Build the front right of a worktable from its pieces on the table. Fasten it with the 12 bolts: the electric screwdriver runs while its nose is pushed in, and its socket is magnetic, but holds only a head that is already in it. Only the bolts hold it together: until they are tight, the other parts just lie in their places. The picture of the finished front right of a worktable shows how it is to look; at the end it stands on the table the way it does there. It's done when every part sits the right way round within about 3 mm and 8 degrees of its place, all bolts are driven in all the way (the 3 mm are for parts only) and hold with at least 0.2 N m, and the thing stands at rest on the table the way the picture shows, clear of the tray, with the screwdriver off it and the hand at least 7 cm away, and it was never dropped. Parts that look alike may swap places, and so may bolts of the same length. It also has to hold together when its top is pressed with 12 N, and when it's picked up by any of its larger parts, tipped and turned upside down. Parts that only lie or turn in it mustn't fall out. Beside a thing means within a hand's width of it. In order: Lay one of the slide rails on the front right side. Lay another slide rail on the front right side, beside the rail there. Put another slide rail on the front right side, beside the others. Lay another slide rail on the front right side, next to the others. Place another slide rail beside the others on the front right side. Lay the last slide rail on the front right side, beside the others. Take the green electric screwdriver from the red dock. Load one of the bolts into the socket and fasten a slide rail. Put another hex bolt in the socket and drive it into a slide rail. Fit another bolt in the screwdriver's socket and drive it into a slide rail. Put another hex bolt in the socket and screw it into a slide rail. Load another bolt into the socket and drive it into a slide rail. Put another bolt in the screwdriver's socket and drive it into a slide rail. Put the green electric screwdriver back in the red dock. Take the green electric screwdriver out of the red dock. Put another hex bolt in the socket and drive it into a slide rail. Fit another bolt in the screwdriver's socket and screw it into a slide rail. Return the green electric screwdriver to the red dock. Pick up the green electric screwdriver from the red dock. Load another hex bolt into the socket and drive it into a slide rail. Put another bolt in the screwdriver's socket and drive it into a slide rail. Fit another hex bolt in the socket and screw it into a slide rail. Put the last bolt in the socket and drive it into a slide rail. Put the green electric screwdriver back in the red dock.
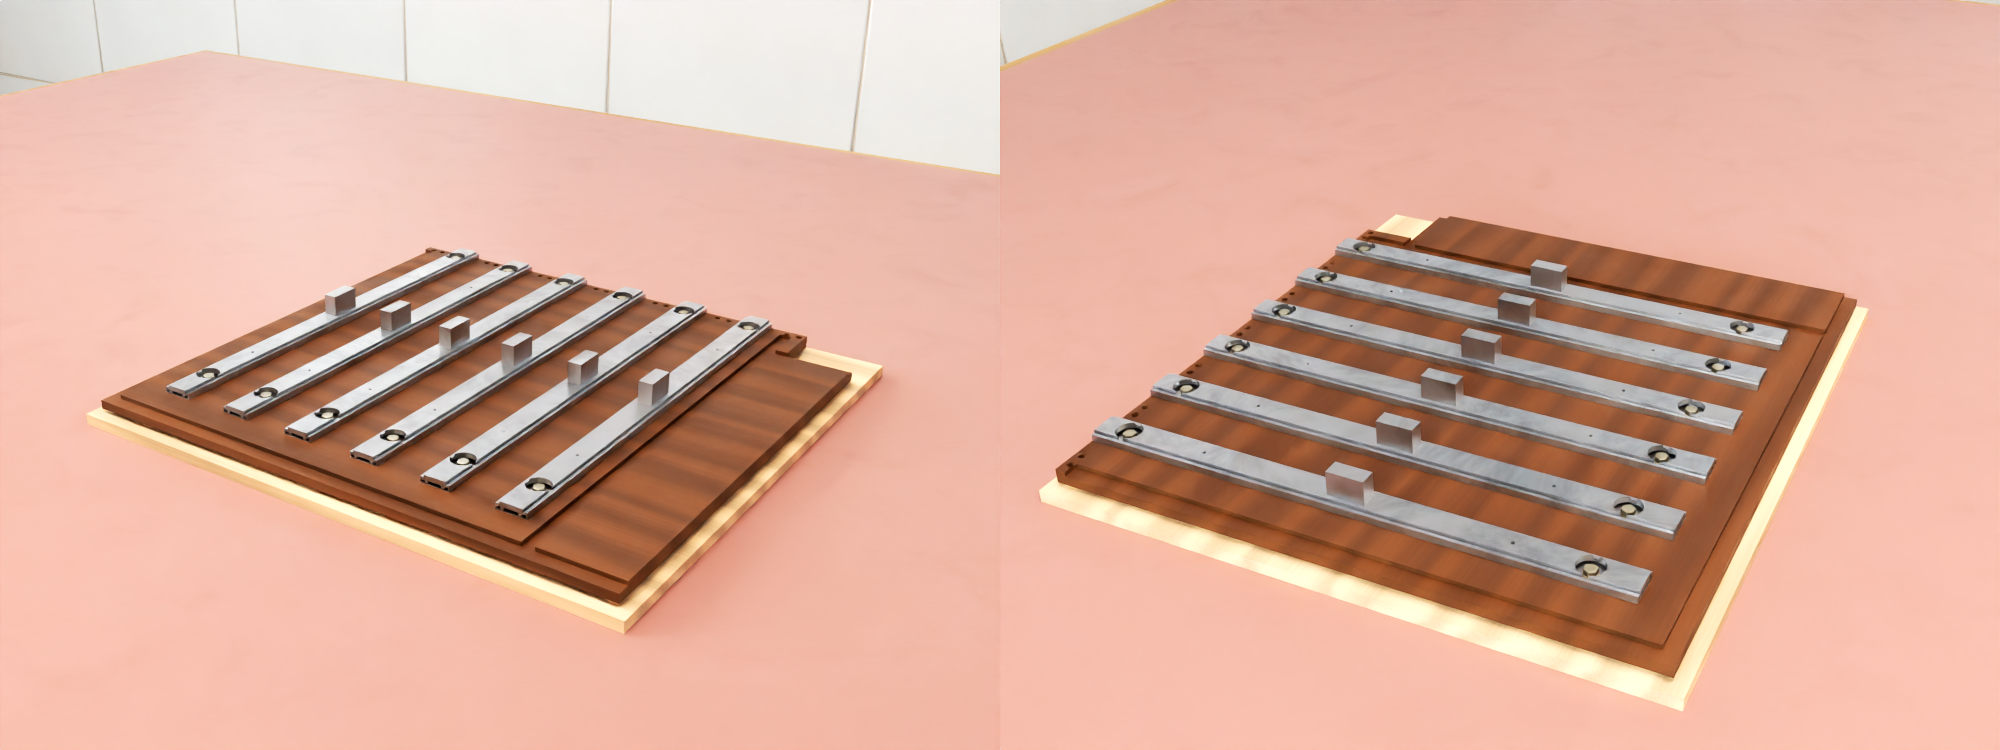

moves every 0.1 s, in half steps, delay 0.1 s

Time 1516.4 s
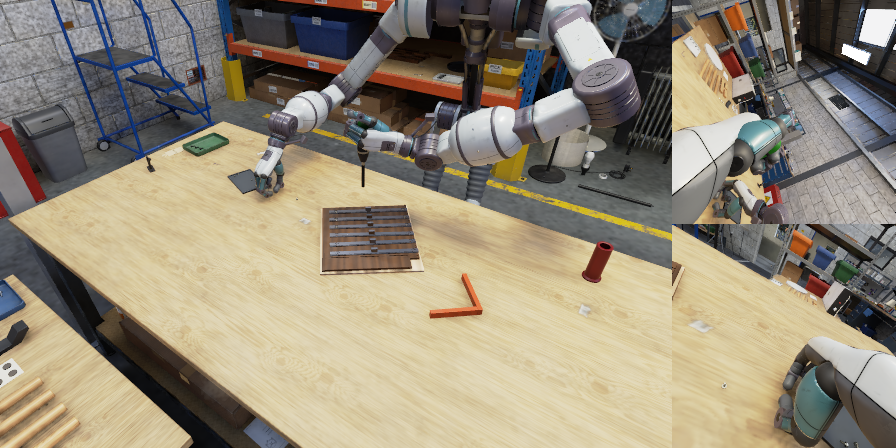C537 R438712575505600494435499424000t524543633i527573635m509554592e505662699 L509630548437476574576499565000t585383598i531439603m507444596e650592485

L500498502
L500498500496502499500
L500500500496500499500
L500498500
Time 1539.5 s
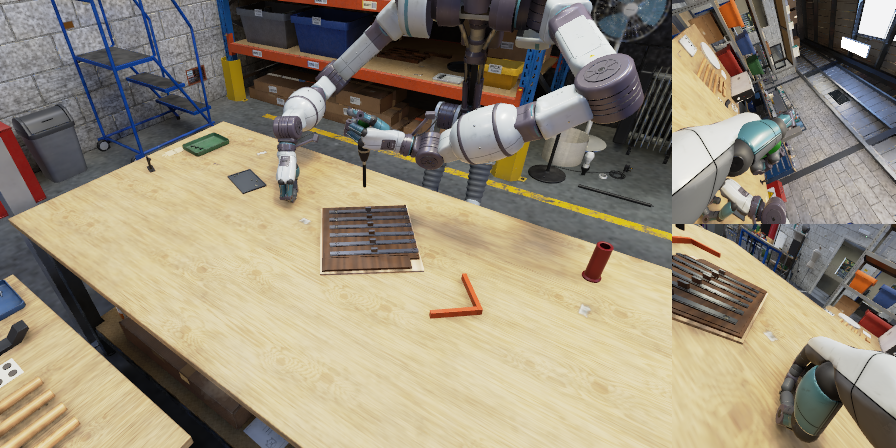C537 R456713567506600497478499402000t524549633i528567635m509554593e493651702 L509630549438478575577500564000t585383598i531439603m507444596e650589485

Rt501501499m500500496
R500504502t501502499i501497499
Rm500500496
Rm500500496
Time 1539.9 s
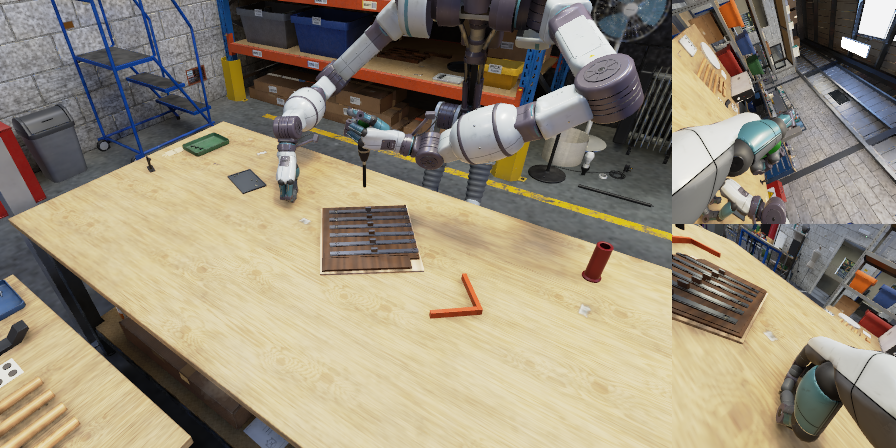C537 R456713567506600497478499402000t524550633i528566635m509554590e493651701 L509630549438478575577500564000t585383598i531439603m507444596e650589485

Ri500498499m500500496
Rm500500496
hold
hold
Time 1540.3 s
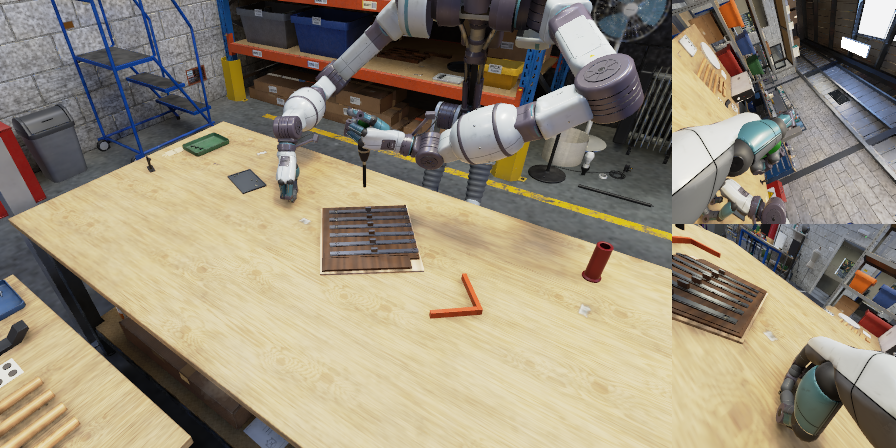C537 R456713567506600497478499402000t524550633i528565635m509554585e493651702 L509630549438478575577500564000t585383598i531439603m507444596e650589485

hold
hold
R500502500
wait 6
Re453448510
hold
